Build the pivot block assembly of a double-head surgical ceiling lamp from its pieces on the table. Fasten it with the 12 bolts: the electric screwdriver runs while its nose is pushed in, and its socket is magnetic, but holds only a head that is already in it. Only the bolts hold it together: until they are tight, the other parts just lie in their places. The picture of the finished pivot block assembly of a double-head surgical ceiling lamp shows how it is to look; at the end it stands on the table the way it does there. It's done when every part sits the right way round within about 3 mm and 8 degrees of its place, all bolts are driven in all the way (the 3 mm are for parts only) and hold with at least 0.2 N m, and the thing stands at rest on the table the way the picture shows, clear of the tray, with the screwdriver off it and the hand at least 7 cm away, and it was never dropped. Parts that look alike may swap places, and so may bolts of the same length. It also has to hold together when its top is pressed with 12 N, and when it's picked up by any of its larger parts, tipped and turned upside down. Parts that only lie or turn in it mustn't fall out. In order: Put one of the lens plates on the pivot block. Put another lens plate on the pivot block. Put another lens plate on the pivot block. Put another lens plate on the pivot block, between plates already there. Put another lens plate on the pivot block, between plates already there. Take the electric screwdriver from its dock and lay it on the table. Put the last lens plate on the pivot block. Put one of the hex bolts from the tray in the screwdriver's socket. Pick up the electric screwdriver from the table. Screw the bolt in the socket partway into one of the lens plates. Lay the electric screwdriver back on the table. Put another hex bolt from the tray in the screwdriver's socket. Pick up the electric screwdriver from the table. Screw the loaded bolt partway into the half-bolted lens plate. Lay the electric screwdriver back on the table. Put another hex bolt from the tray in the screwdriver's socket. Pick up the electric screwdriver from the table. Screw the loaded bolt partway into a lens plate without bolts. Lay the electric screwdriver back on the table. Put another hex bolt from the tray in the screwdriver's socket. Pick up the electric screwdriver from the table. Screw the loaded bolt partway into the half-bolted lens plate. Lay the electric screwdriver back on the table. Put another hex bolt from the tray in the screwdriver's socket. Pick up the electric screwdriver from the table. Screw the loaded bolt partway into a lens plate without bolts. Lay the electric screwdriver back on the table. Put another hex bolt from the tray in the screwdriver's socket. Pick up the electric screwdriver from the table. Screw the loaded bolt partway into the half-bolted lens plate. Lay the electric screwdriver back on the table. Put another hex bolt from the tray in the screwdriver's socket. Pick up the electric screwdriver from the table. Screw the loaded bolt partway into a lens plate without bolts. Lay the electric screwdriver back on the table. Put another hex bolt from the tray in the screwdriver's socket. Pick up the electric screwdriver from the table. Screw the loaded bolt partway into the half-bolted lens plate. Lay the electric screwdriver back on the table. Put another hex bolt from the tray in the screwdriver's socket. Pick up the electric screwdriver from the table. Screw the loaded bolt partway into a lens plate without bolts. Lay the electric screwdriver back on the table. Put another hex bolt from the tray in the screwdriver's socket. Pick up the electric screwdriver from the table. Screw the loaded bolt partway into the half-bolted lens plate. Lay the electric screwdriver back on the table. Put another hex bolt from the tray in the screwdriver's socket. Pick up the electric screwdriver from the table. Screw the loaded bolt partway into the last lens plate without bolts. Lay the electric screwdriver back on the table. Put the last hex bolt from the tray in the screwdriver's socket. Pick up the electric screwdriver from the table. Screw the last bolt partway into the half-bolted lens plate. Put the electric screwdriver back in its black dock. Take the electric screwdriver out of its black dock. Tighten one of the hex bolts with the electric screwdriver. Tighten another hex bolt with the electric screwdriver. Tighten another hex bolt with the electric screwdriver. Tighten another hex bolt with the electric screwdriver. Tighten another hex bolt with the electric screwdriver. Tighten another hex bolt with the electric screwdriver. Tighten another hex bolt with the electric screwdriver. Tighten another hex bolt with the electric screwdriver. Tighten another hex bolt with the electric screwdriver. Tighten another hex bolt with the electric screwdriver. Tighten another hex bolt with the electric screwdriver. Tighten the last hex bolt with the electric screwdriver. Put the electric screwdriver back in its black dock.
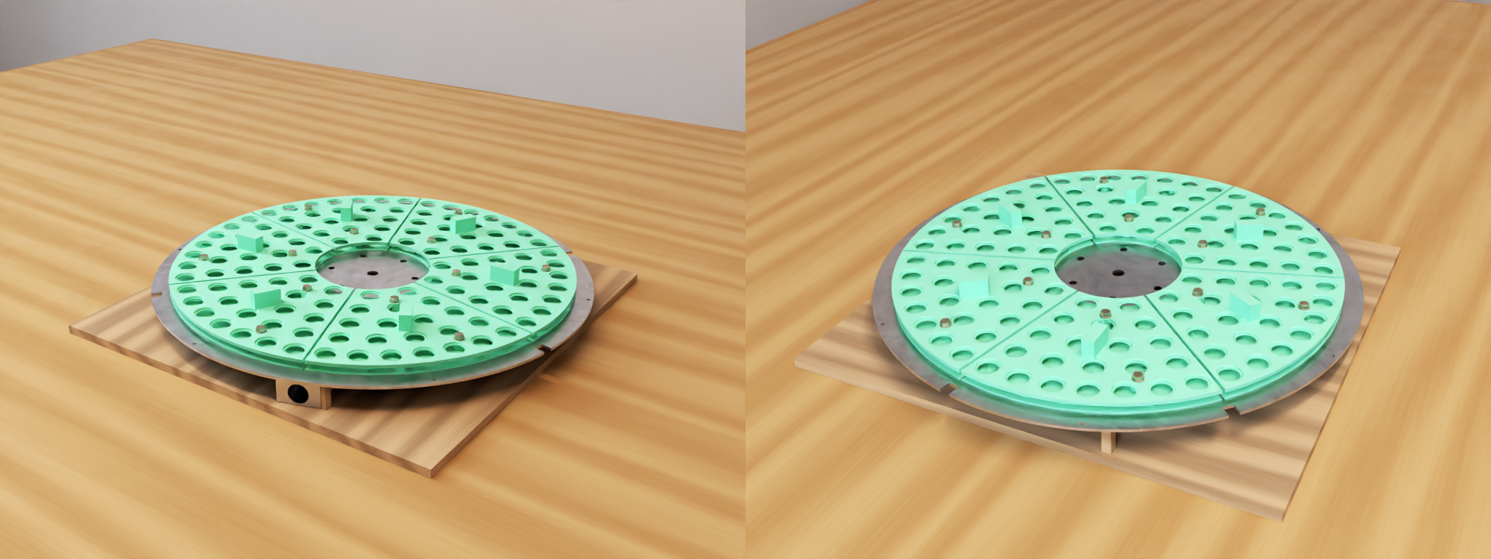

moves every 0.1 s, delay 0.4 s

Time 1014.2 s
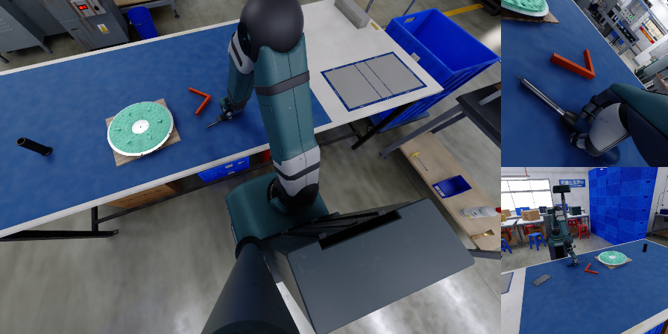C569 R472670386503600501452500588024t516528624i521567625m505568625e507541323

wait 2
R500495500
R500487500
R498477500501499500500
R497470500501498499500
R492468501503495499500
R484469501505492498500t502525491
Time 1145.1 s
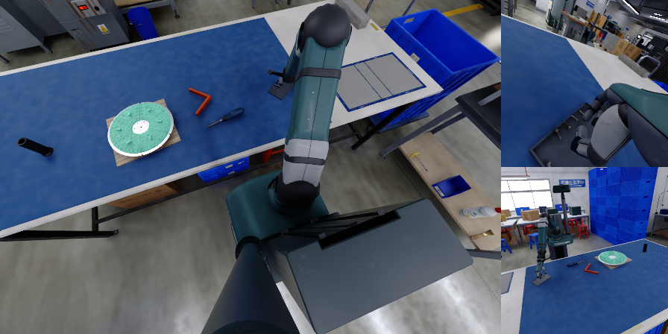C569 R541669438478596518541492591004t518533606i518561607m506543574e537555343

R492511507
R496511504
R498509501
R499507499
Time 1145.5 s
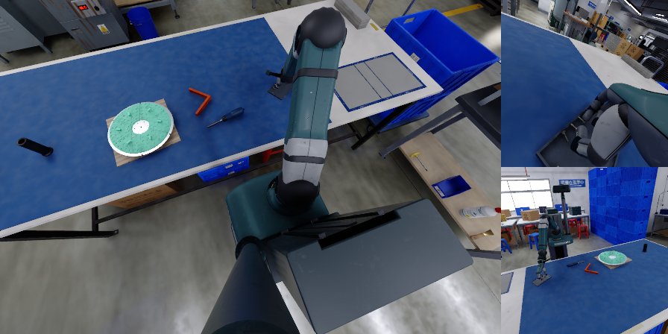C569 R538672440478596518540492591004t518533606i518561607m506543574e536557345

R500504499
hold
hold
Rt500499501i500501502
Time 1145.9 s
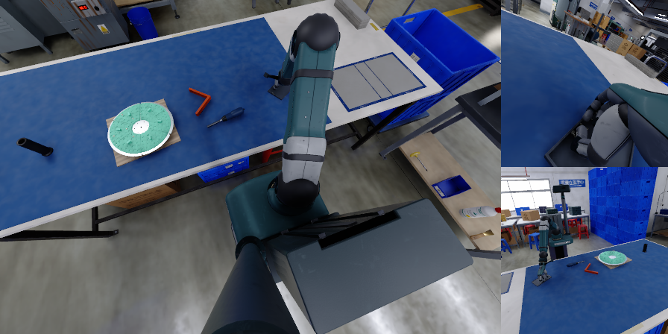C569 R536676442478596518539492592004t518533606i518560607m506543574e536561348

hold
hold
Rt499499501i499501502
hold
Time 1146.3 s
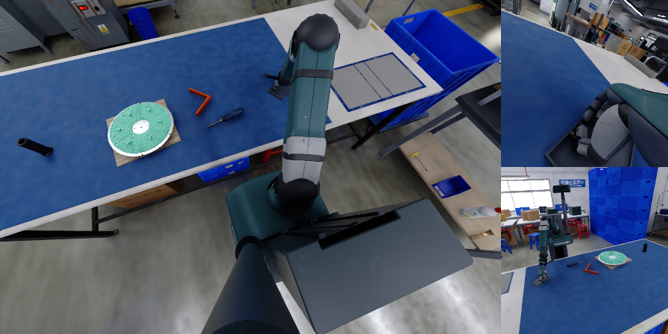C569 R536676442478596518539492592003t518534606i518560607m506543574e536561349

Rt500501500i500500501
Rt500503498i500498499m500500499
R500505499t501505498i501496499m500500497
hold
Rm500500497
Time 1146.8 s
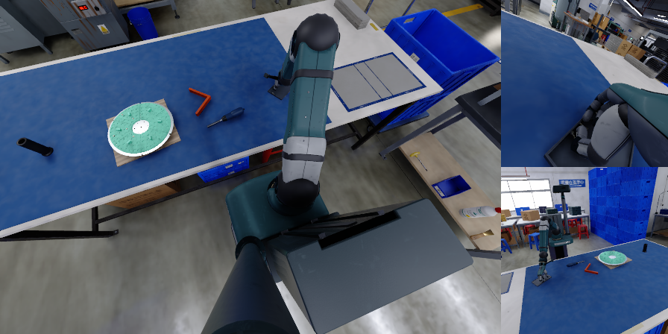C569 R536676442478596518539492592004t517533606i518560607m506543574e536561349

Rt500501500m500500497
Rt500501500m500500497
Rt500501500i500499500m500500497
Ri500498500m500500497
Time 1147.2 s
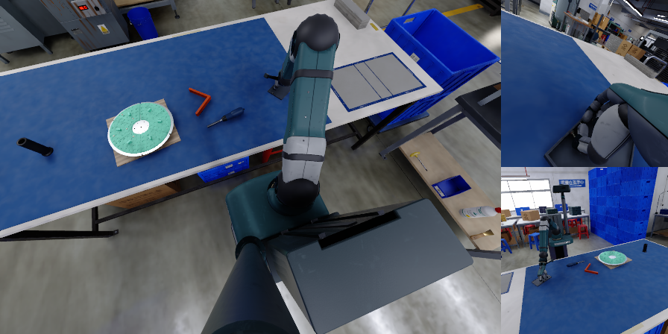C569 R536677442478596518539492592000t518537605i519557606m506543572e536561349

Ri500499501m500500497
R499503499t500501500i500499501m500500497
Rt500502500i500499501
Rm500501498
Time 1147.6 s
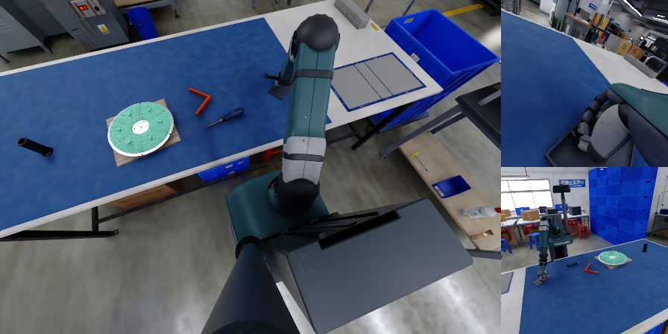C569 R536677442478596518539492592000t518539605i519556606m506543568e536561349

Ri500499501
Rt500502499
Ri500498500m500501499
hold
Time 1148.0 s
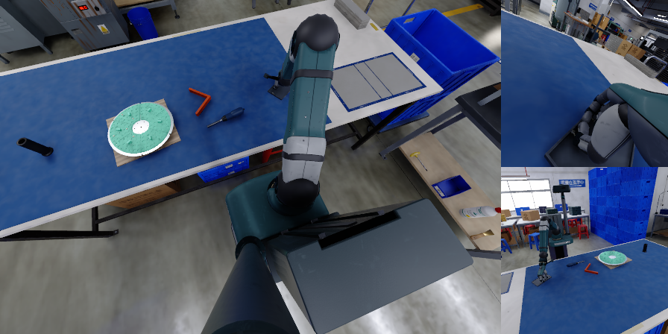C569 R536677442478596518539492592000t518540605i519555605m506543565e536561349

hold
hold
Ri500499501
hold
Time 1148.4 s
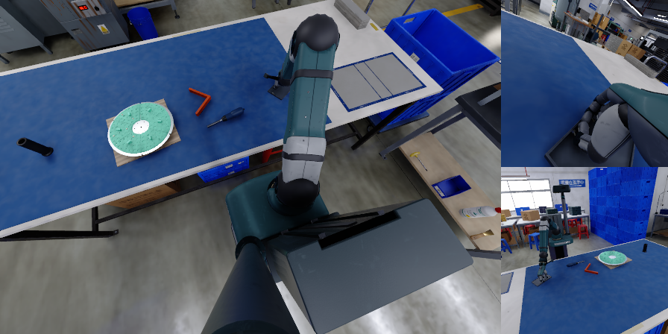C569 R536677442478596518539492592000t518540605i519554605m506545563e536561349

hold
Rt500503499
hold
hold
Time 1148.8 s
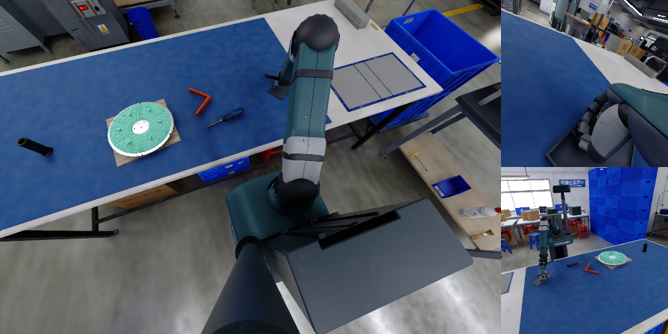C569 R536677442478596518539492592000t518540605i519554605m506545563e536561349

Ri500498501
R500503498
R500503496
R500502493t500504498i500498500
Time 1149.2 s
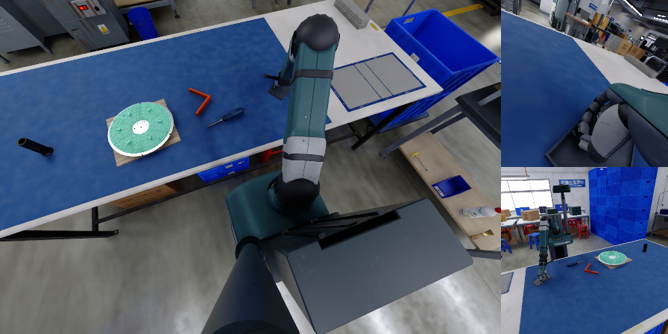C569 R536677442478596518539492592000t518540605i519554605m506545563e536561349

R500502492
R501501494
R501501494i500496498
R500501494i501496498
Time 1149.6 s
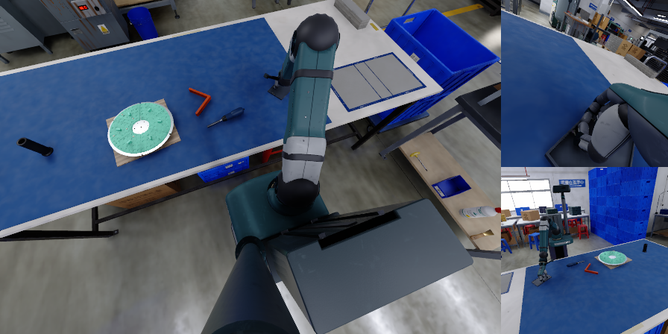C569 R536677441478596518539492592000t518540606i519553606m506545563e536561348

R500501494
hold
Rt500502499
hold
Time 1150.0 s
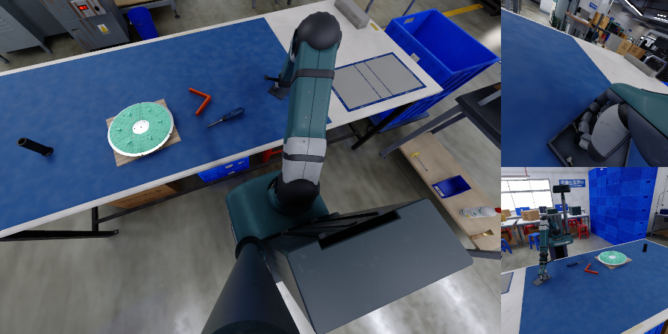C569 R536677438478596518539492592000t518541605i519554607m506545563e536560347

hold
hold
Rt500501499i500498499
Rt500499500i500501500
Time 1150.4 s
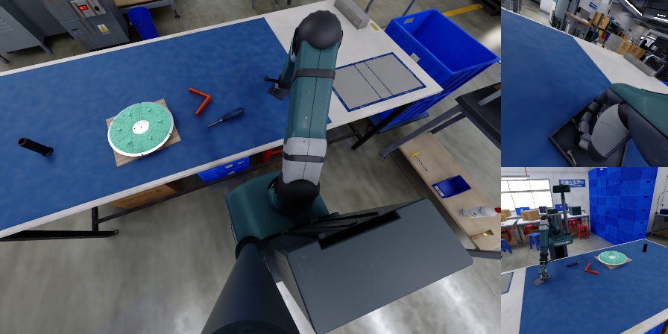C569 R536677437478596518539492592000t518541605i519554607m506545563e536559347

Rt500497500i500503500
Rt500496500i500504500
hold
Rt500497501
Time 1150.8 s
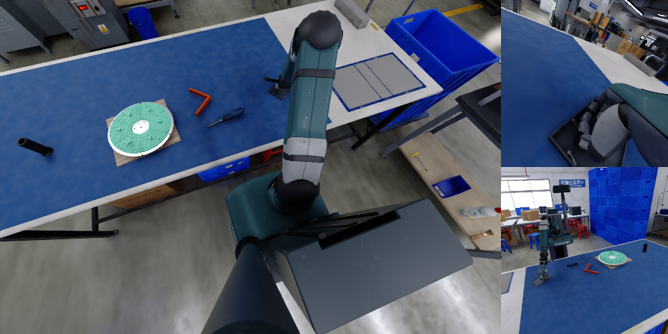C569 R536677437478596518539492592000t518541605i519554607m506545563e536559347

hold
Rt500498501
hold
R500500500t500497502
R500498500
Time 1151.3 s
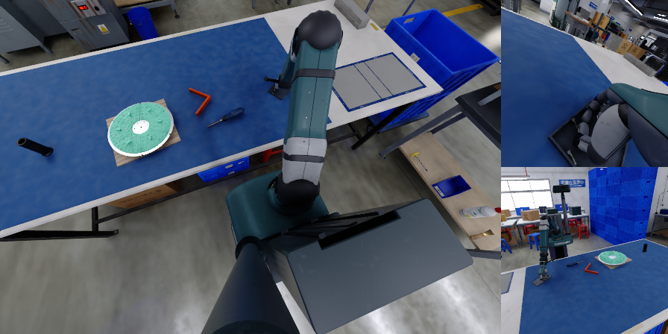C569 R536677437478596518539492592000t518538604i519558607m506545563e536559347

R500496500
R501492500
R501488499i499501500m500499505
R504487496m500499506
R508489492500502500500i499501501m500500506
R510491491m500501504
R509494493500502500500t499500500m500501503
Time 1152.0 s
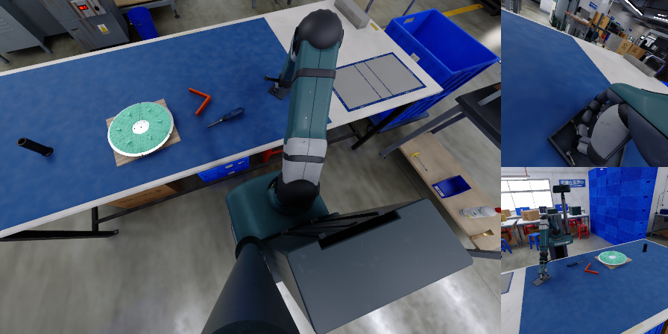C569 R536675437478596518539492592001t518535606i519558607m506545563e536558346

R506497496m500500502
Rm500500502
Rm500500502
hold
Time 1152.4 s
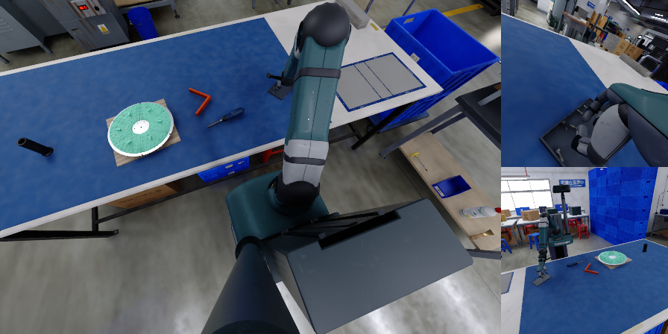C569 R539670434478596518541492591002t518535606i518559608m506545569e537554343

Rm500500502
hold
Rm500499501
Rm500499501
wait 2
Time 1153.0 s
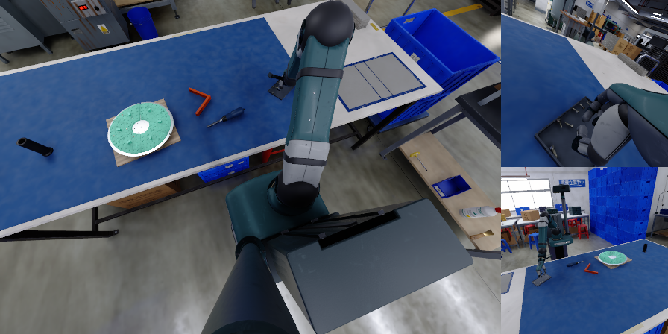C569 R541670433478596518542492591002t517535606i518559608m506544573e537553342

hold
R499501501499498499500t500499500i500501500
R496504504497493495500
R492506507495488491500
R490508509493485489500
R490508509493485489500
R493511506495489493500
R497512503497494496500
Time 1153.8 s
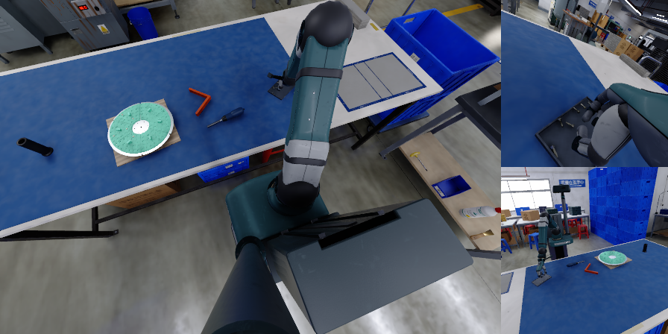C569 R540670434481597516538493592002t517534606i518560608m506544574e537554343

R499511501
R499507500
hold
hold
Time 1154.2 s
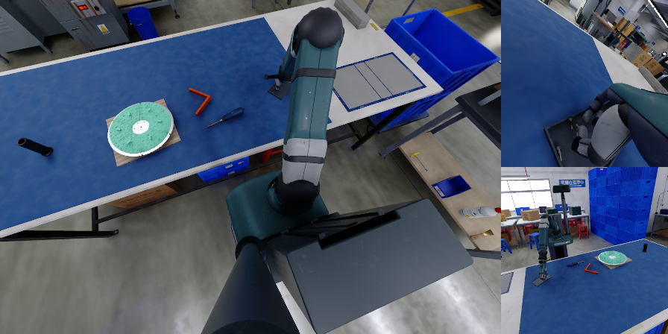C569 R537674437492600504518498598003t517534606i518560608m506544574e535558346

hold
Rt501500501
hold
hold
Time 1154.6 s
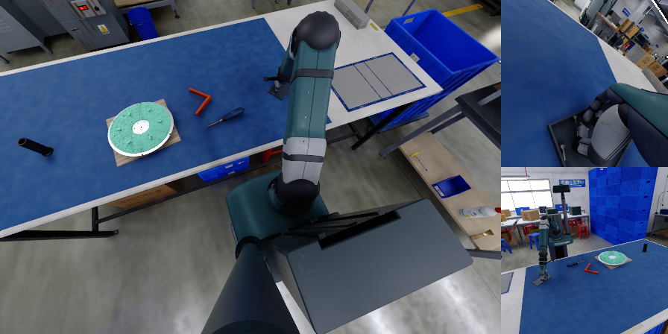C569 R537677437494600503516498599002t517534606i518560608m506544574e535560348

Rt501499501
R500504500t501500501i500498501
Rt500501500i500498500
Rt500503498i500496498m500500497
Rt500504498
Rm500500497
R500502499i500499500m500500497
Ri500499500m500500497
Rm500500497
Rt500501500m500500497
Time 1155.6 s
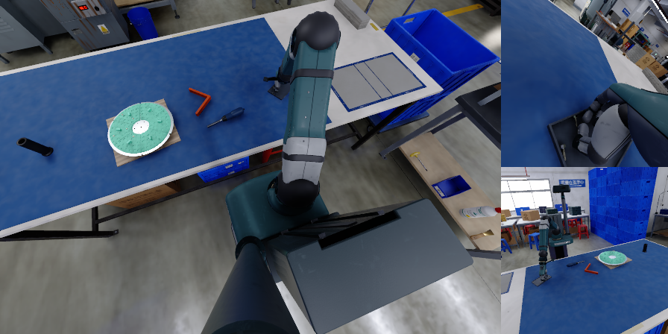C569 R537677437494600503516498599000t518538604i519557606m506543571e535560348

Ri500499501m500500497
Rm500500497
Rt500501500m500500497
Rt500501500i500499500m500501498
Rt500502500i500498500m500501498
